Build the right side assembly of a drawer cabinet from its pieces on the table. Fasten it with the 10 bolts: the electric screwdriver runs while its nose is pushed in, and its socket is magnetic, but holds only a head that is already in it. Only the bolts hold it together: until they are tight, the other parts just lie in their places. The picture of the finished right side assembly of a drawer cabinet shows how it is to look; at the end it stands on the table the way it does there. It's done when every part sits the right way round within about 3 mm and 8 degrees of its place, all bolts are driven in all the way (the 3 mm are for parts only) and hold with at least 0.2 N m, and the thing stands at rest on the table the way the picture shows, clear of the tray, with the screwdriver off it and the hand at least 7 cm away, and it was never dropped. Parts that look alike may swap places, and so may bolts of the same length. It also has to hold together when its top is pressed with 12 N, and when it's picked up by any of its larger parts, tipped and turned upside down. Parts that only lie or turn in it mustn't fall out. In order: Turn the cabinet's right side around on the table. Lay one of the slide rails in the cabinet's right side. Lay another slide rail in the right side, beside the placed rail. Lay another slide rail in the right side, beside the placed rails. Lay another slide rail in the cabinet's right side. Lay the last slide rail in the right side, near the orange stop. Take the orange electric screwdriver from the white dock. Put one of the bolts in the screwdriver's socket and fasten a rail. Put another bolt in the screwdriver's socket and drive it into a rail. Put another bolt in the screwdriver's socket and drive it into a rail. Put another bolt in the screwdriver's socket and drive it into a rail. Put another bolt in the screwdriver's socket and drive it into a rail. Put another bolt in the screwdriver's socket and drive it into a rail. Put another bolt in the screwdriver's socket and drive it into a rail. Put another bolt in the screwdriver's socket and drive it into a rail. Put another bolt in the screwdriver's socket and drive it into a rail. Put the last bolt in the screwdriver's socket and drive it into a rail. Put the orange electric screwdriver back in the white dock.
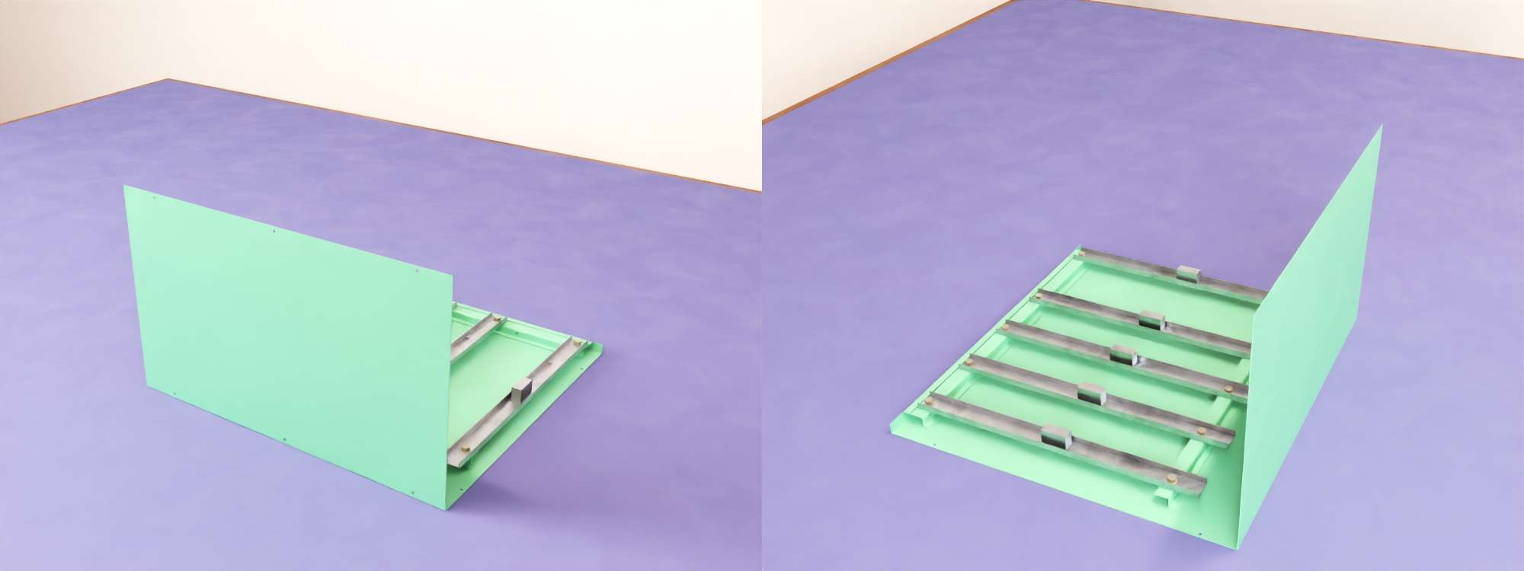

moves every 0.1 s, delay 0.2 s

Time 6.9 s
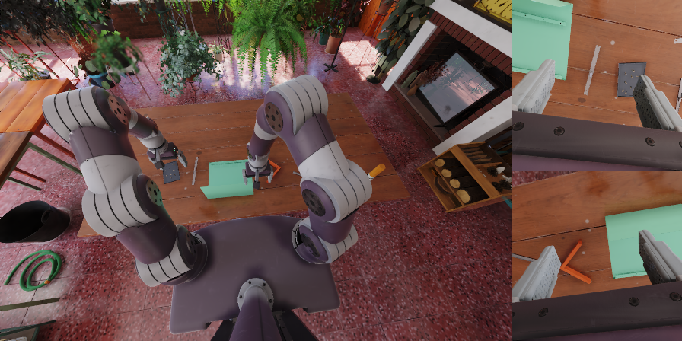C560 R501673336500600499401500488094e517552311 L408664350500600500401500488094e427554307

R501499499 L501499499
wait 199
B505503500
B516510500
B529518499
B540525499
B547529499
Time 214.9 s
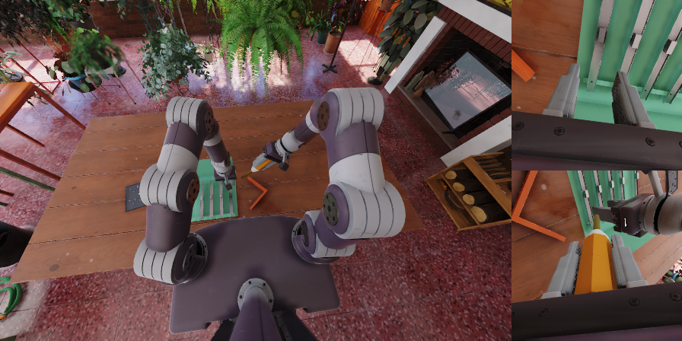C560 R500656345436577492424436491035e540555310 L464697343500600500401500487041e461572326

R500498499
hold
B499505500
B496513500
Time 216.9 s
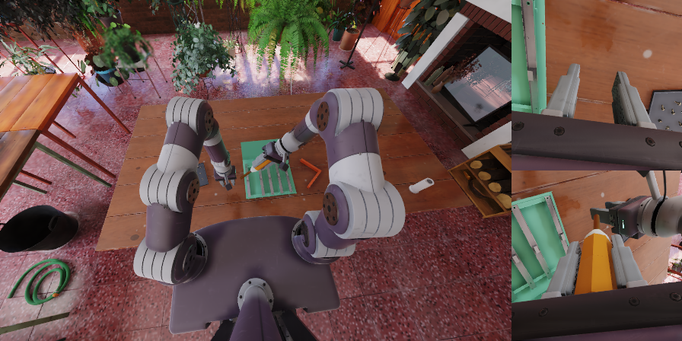C560 R501656345436577491424436491035e541555310 L465697344500600500401500487041e462572326

B492529501
B495520501
B498510500
hold
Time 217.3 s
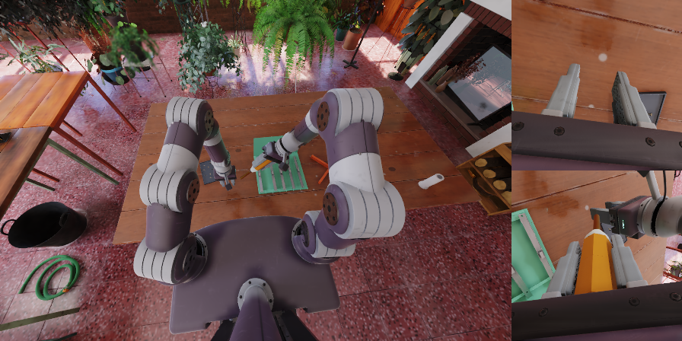C560 R501656345436577492424436491035e542555311 L465697344500600500401500487041e462572326

hold
hold
hold
hold
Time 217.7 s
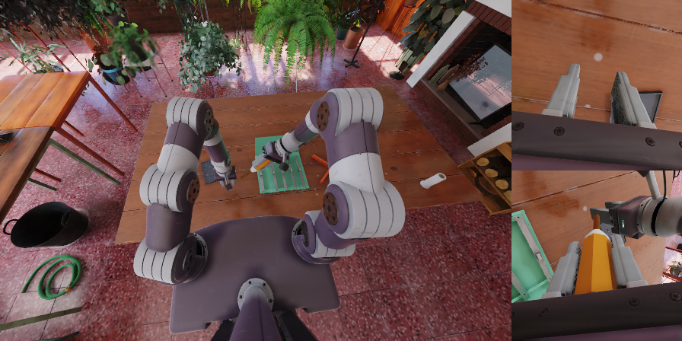C560 R500656345436576491424435491035e540555310 L464697343500600500401500487041e460572325

hold
hold
hold
hold
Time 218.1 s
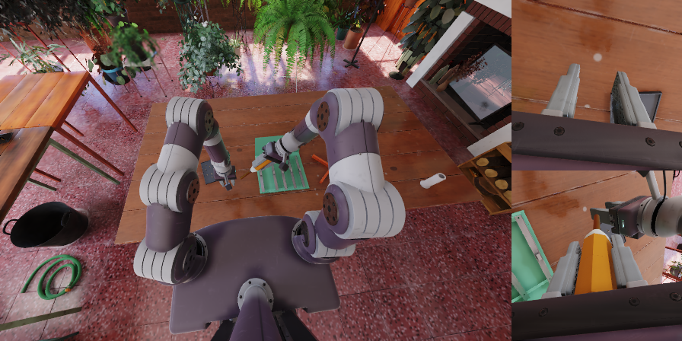C560 R500656345436576491424435491035e540555310 L464697343500600500401500487041e461572326

hold
hold
L500499499500500500540
L491498505500500500540
L478496514500500500539
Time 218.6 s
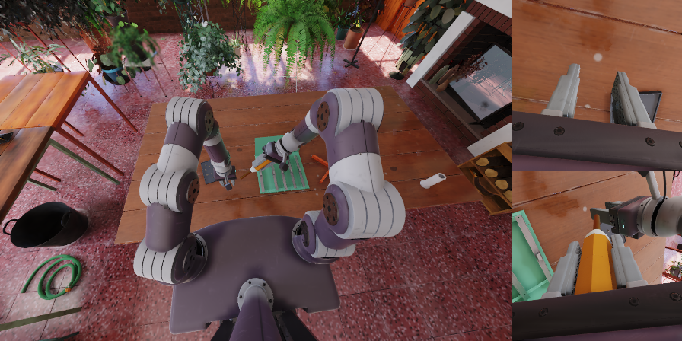C560 R500656345436576491424435491035e540555310 L464697344500600499401500487071e461572326

L466494523
L458492528
L456492529
L459492527
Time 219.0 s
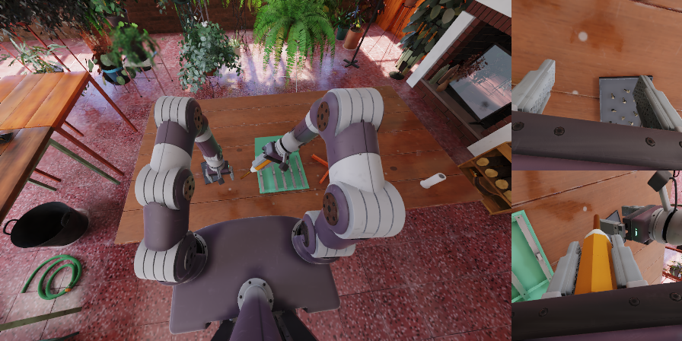C560 R500656345436576491424435491035e540555310 L452695352501600499401500487094e451572327

L468494522
L477495516501499501500
L487497509
L495498503
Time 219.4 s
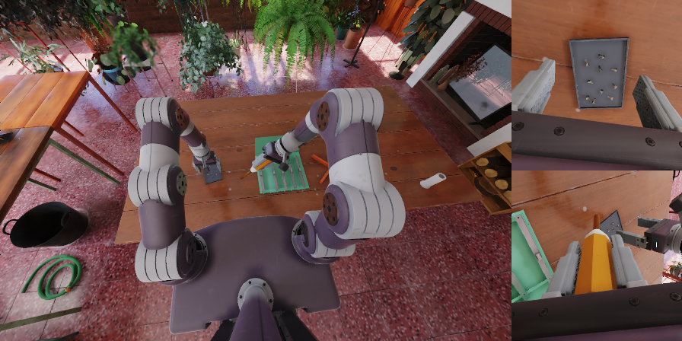C560 R500656345436576491424435491035e541555310 L438692362501600499401501486094e441574328

hold
hold
hold
hold
hold
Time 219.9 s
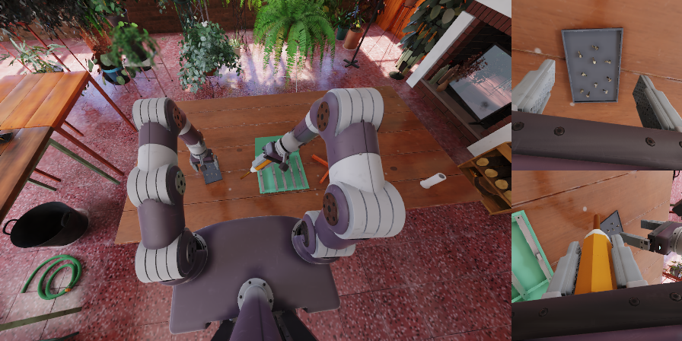C560 R500656345436576491424435491035e540555310 L436692363500600500401500486094e440574328

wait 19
L500498499
R500497499
Re500504495 Le500503497
Re500507491
Re501509490 Le501505493
Re500508491 Le501505493
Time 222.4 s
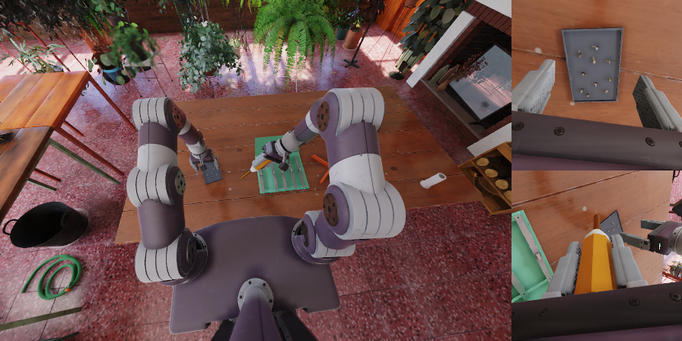C560 R500653345436577492424436491035e540553307 L436689363500600500401500486094e441572327

R500499499e500509492
Re500508493
R500499499 L500500500
Re500505498 Le500505497
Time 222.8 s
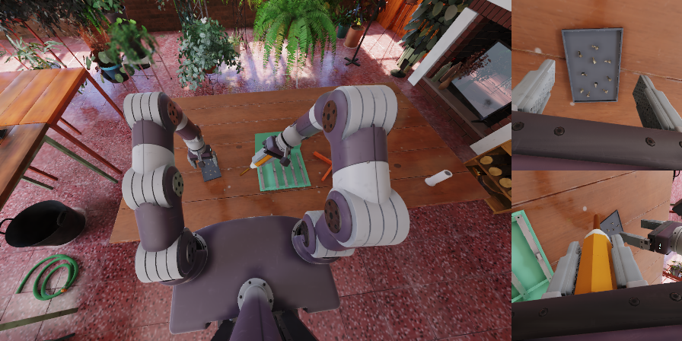C560 R500647345436577492424436491035e541550304 L436683363500600500401500486094e441567324

hold
hold
hold
hold
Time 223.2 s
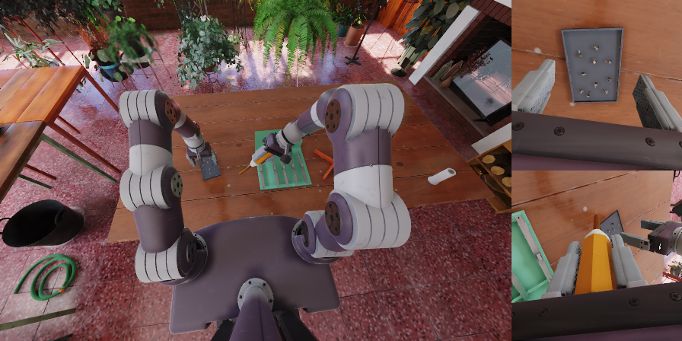C560 R500644345436576491424436491035e541548303 L436680363500600500401500486094e441565323

hold
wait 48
L500499499500502500476
L499500500500510500500
L497501502500519500500
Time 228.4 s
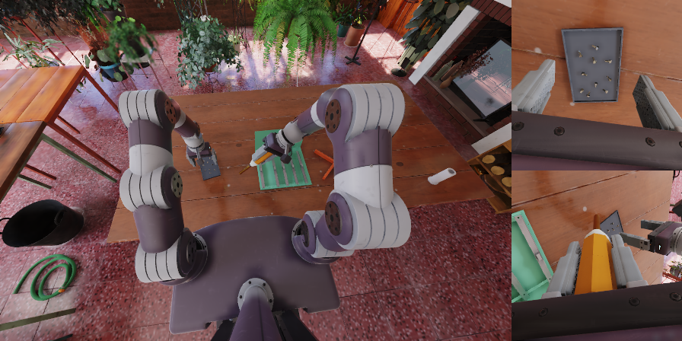C560 R500644345436576491424435491035e541549303 L436680363500600500401500486094e441566323

L495503504500529500500
L493504506500537500500
L493505506501541500500
L494504506501542500500
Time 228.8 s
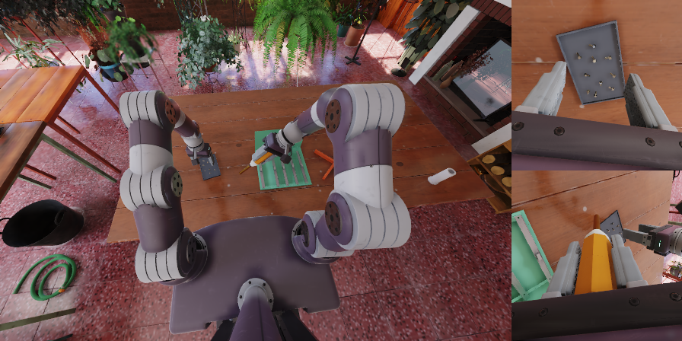C560 R500644345436576491424436491035e541549303 L434681365500600499404500527070e440568324

L494504506500543500500
L493504506500543500500
L493504506501543500500
L494504506501543500500
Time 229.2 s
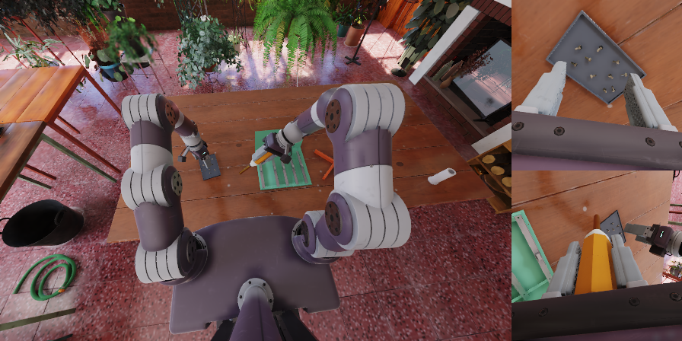C560 R500644345436576491424436491035e541549303 L432684368500600499432501574070e438571326

L494504506501543500500
L493504506500543500500
L493504505500542501500
L493504505501540501500
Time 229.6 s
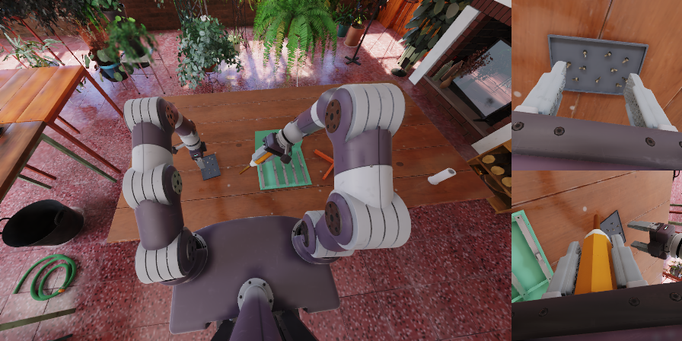C560 R500644345436576491424436491035e541549303 L429686371501600500489500599070e436575327

L494503504501533500500
L496502503500525500500
L498500501500513500500
L500499500501504500500
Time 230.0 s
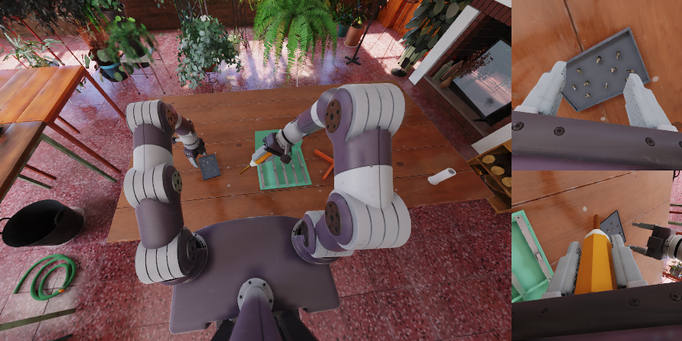C560 R500644345436576491424436491035e541549303 L426688373500600499545501589070e435577329

hold
hold
L500499499500500500500
hold
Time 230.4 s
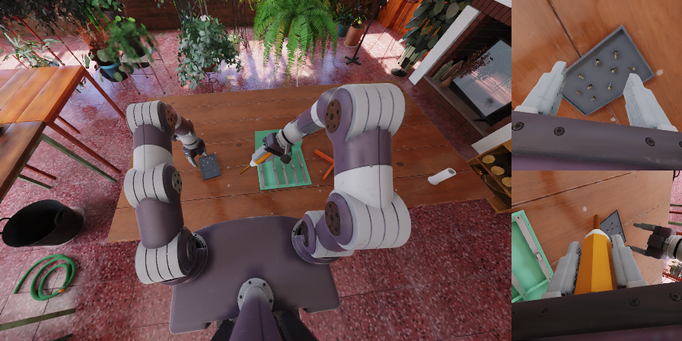C560 R500644345436576491424436491035e541549303 L426688373500600500549500587070e435577328

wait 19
L500499499500500500460
L501502499499501499460
L504506498498501496460
L506509496496502493479
L507511495495502491500
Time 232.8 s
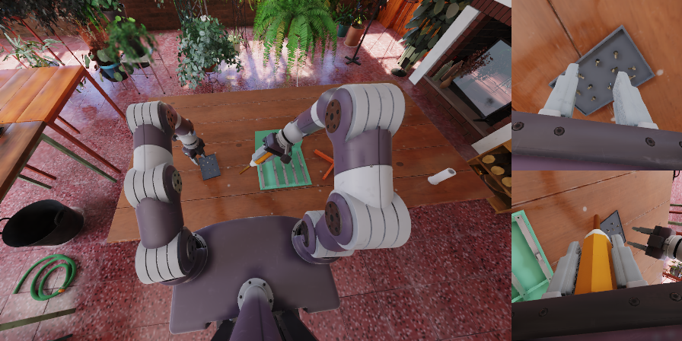C560 R500644345436576491424436491035e541549303 L426689373502600499550500587030e434579329

L507513496495502491500
L506514496496502492500
L505514497497501494500
L503514498498501497500
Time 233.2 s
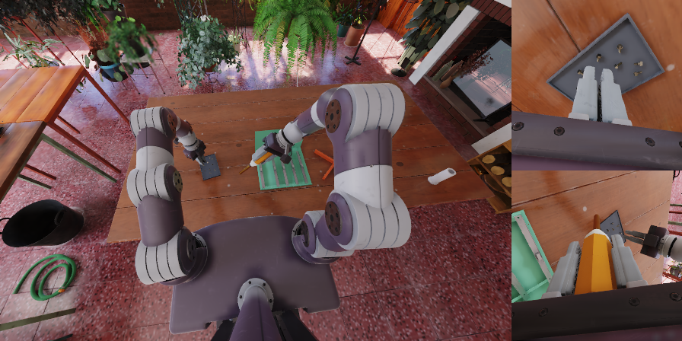C560 R500644345436576491424436491035e541549303 L429694372513599491552500585008e432586331

L501512499
L500508499
L500504499
hold
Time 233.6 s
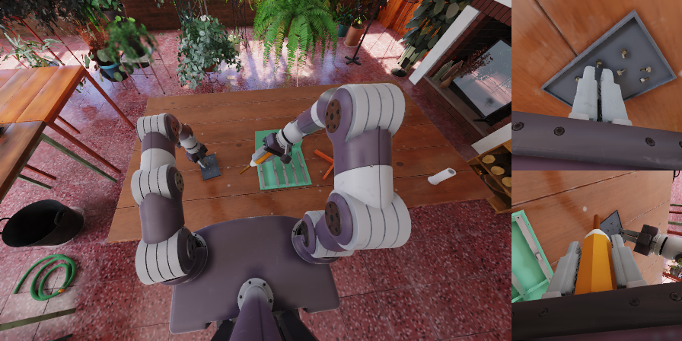C560 R500644345436576491424436491035e541549303 L430700371517598488553501585008e431592333

hold
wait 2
L500500499
L501501499
hold
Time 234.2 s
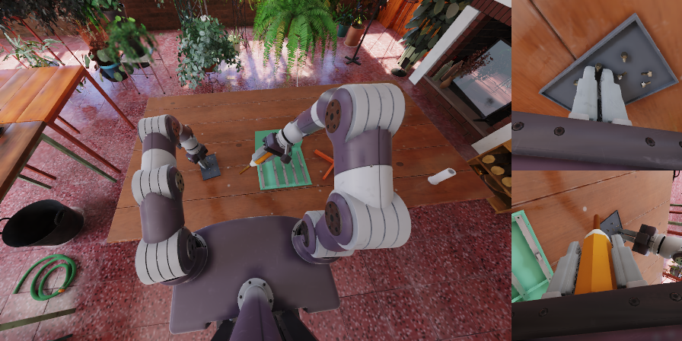C560 R500644345436576491424436491035e541549303 L430701371517598489553501585008e431592333

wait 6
L500500499
L499499498
hold
L500500498
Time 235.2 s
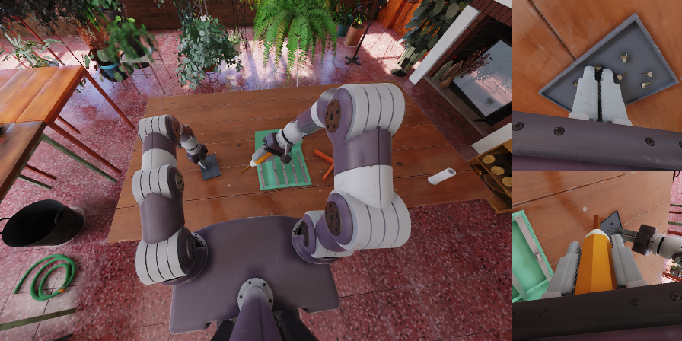C560 R500644345436576491424436491035e541549303 L430701371517598489553500585008e431592333

L500500499500500500503
L500500499500500500503
L501500499500500500496
hold
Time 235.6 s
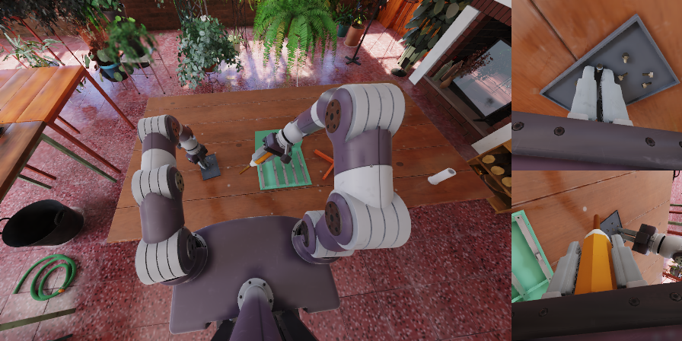C560 R500644345436576491424436491035e541549303 L430701371517598489553500585011e431592333

hold
hold
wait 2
L500500499500500499495
hold
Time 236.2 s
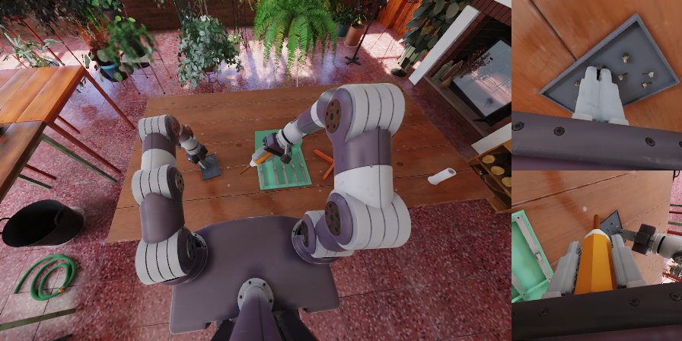C560 R500644345436576491424436491035e541549303 L430701371517598489553500585004e431592333

L500501499500500500500
hold
hold
hold
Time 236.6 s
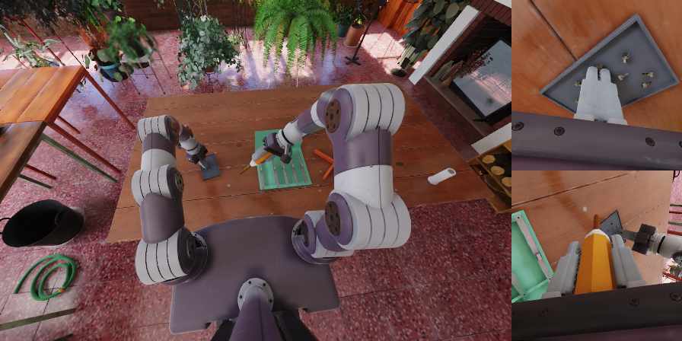C560 R500644345436576491424436491035e541549303 L430701371518598489553500585002e430593333

hold
L500499499
L500498498
L500494499
L500489499
L500485499
L500482499
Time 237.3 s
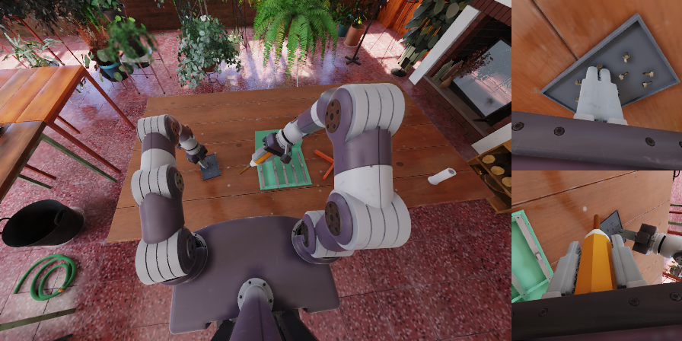C560 R500644345436576491424436491035e541549302 L430700371518598489553500585002e431591332

L501486499
hold
hold
L500499500
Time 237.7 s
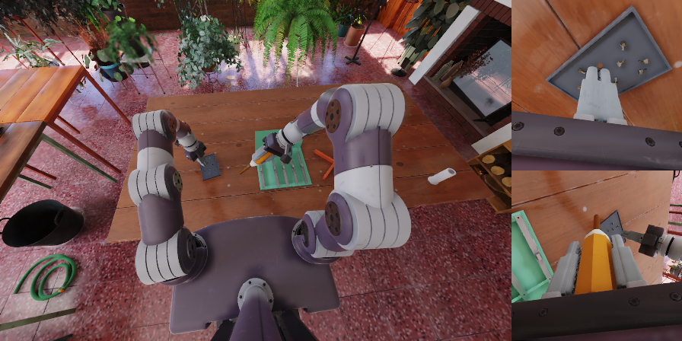C560 R500644345436576491424436491035e541549303 L430694371518598489553500585002e431587331

hold
L500499499
L500499498500499500500
L502495497499493501500
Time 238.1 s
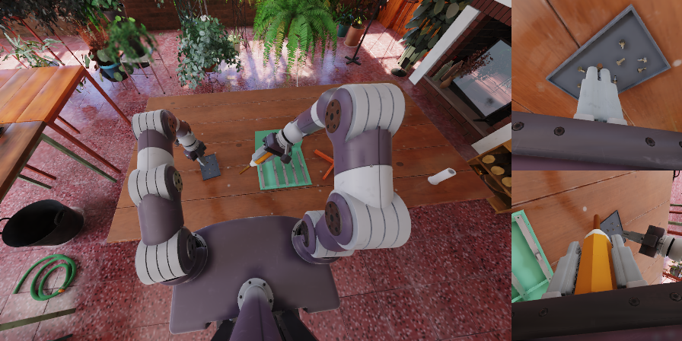C560 R500644345436576491424436491035e541549303 L430694371518598489553500585002e431587331

L505491495498485501500
L508492491496475502500
L510495488495467502500
L512497487494461502500
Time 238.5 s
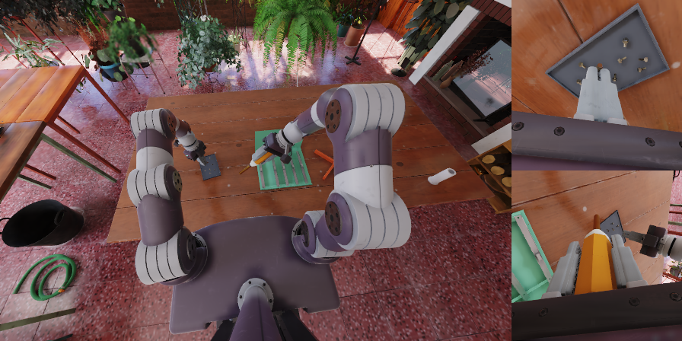C560 R500644345436576491424436491035e541549303 L431692370518598489539503592002e432583330

L513498487493459501500
L512498487492459501500
L512497486492459500500
L513497486492459500500
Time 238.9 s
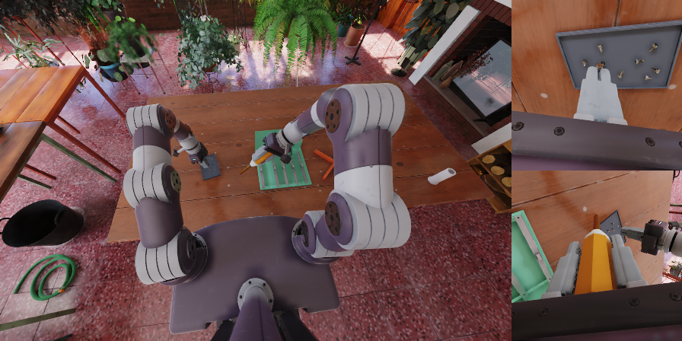C560 R500644345436576491424436491035e541549303 L437691364521597492475514596002e433579329

L513498486492459500500
L513499486491459499500
L513498486491458498500
L513498485490459498500
